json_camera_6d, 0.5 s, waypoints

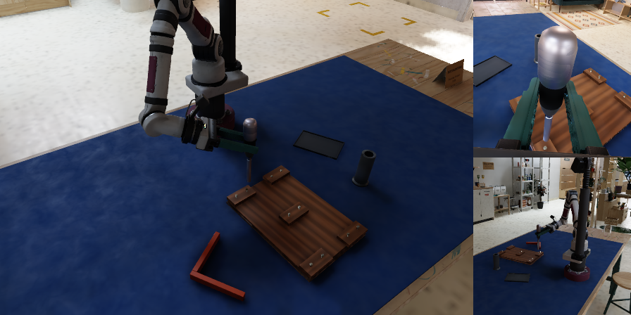R 39 -32 883, 94 21 26, 6 65 -75, 29. Camera 741, 1 -76 -65
{"arm": {"position": [0.039, -0.032, 0.883], "rotation": [0.333, -0.726, -0.602, 0.063, 0.654, -0.754], "gripper": 0.029}}

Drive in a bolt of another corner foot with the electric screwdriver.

{"arm": {"position": [0.038, -0.025, 0.889], "rotation": [0.338, -0.726, -0.599, 0.064, 0.653, -0.755], "gripper": 0.000}}
